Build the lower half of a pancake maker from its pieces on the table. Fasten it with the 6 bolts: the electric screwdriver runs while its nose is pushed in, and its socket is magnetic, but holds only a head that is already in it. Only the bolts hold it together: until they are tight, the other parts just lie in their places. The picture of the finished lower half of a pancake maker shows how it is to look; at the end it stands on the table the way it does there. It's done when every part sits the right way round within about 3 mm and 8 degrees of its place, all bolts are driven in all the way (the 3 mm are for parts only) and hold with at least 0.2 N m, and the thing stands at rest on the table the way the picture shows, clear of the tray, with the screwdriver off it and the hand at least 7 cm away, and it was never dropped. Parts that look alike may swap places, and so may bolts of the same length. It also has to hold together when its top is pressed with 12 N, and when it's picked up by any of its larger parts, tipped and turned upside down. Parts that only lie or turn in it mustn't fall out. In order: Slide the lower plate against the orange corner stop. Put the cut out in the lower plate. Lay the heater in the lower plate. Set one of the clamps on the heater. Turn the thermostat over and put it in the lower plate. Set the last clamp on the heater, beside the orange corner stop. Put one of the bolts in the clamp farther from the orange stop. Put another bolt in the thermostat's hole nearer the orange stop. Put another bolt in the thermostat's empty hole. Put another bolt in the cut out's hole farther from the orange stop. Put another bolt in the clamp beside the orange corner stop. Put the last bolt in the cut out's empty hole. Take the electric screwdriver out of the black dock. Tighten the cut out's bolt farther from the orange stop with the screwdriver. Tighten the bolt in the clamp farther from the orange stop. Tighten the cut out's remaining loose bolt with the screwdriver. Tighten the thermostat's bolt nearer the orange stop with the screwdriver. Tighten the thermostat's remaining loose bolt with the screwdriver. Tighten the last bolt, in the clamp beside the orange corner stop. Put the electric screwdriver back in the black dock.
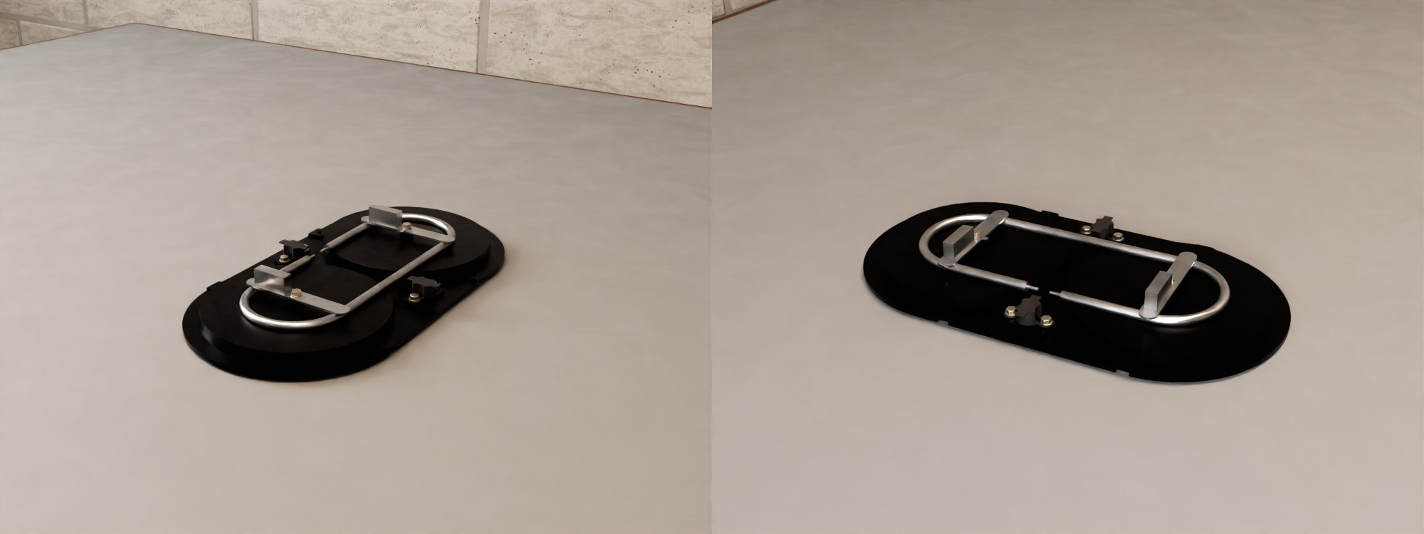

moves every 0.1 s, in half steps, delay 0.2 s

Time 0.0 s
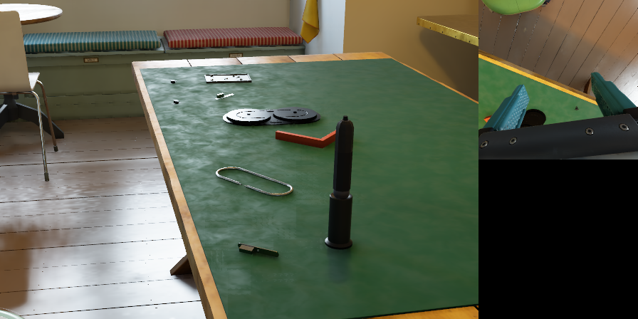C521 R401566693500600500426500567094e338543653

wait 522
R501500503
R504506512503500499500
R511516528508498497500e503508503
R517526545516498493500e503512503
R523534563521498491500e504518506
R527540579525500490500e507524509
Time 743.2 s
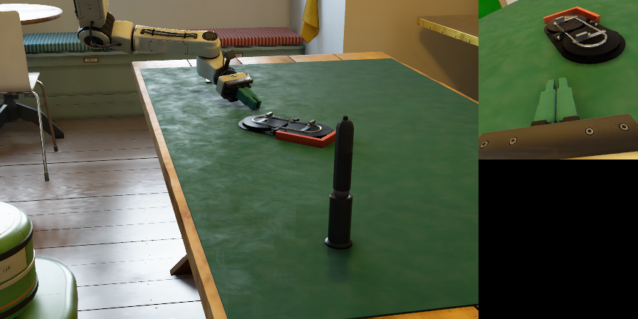C521 R512648748561536429424500435005e395599780

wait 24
R498500499500500500497
R498496499
R500490500
R502480501504500501504
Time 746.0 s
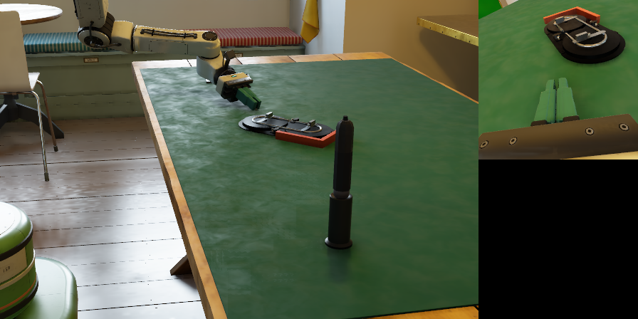C521 R512648748561536429424500435005e395599780

R501474498505500504500
R505470493513500511500e501464535
R508472490522498519500
R513474484534498528500e539422565
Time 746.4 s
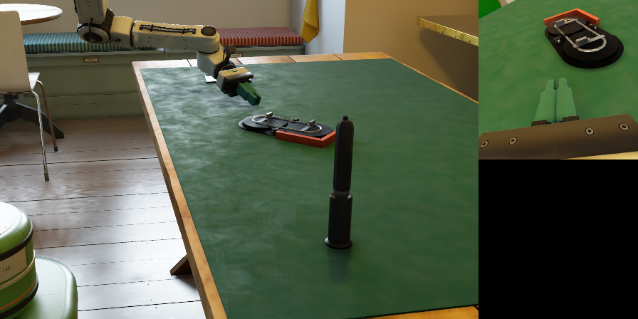C521 R512643748559542431424500435005e395594784

R517478479540498535500
R519480473545498539500e588434543
R520484471548496542500
R525484469549494540500
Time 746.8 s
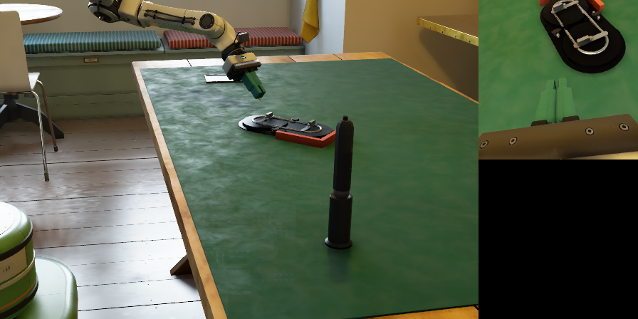C521 R515639743545572447424499435005e407579796

R532486463545490539500
R541490449538484534500
R551496436531480529500
R557504426524478527500
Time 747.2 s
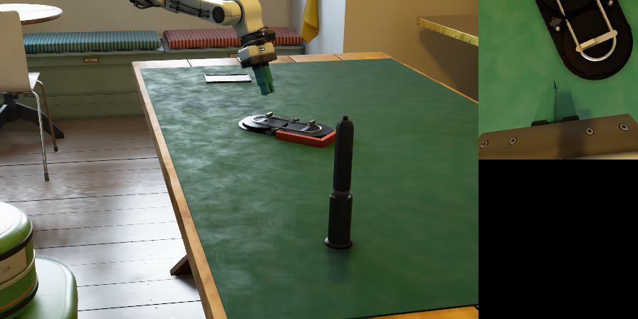C521 R520636737526592472428500431005e428572797

R561510421520478525500
R556516427517480522500
R547522439514482518500
R536522456510488513500
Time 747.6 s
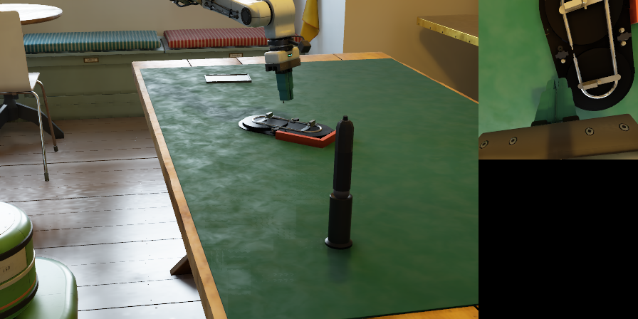C521 R533637722510599492440500420005e458568784

R525516469507492509500
R513508484
hold
hold
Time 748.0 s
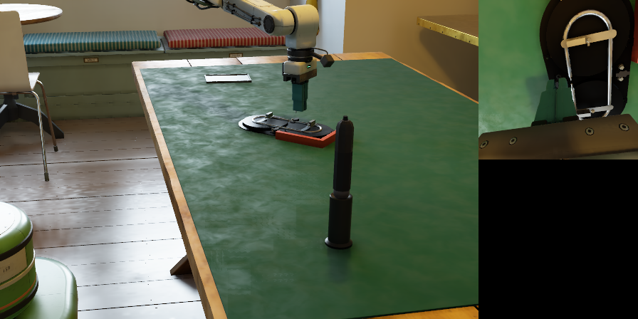C521 R540641713501600499446500416005e474567769

hold
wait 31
R501502498
R503510497
R506518496
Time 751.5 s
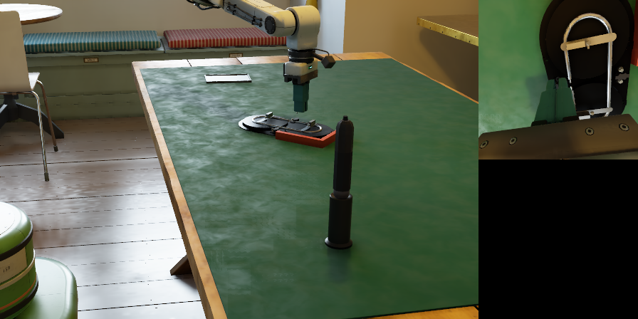C521 R540641713501600499446500416005e474567768

R508524495
R508522495
R506516496500502500500
R502510501
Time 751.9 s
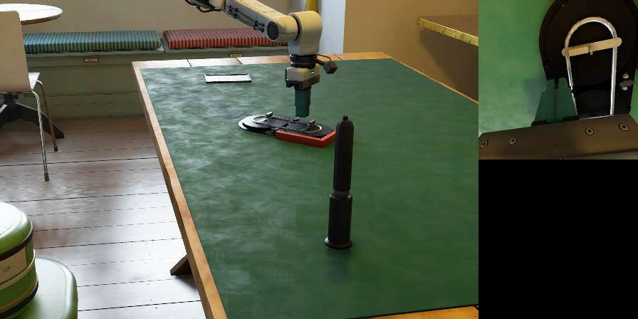C521 R541646712501600499447500416005e475569766

R499508502
hold
R500502500
hold
